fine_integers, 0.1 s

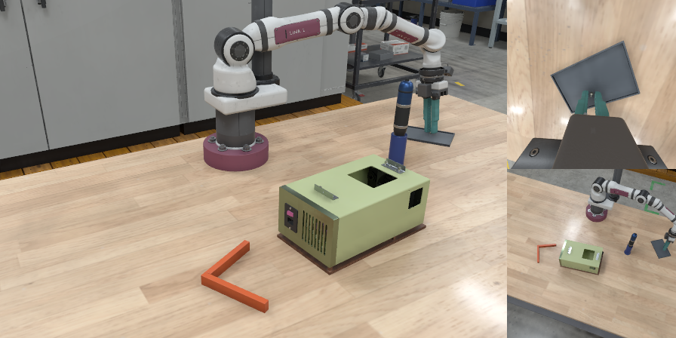R 140 561 20, 16 1 -99, -98 -7 -16, 12. Camera 1120 -579 583, -78 44 -44, 49 87 0
13969,56113,1972,-22129,20521,-1670,1208

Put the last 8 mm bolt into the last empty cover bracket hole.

13908,57112,2800,-22543,20182,-419,1708
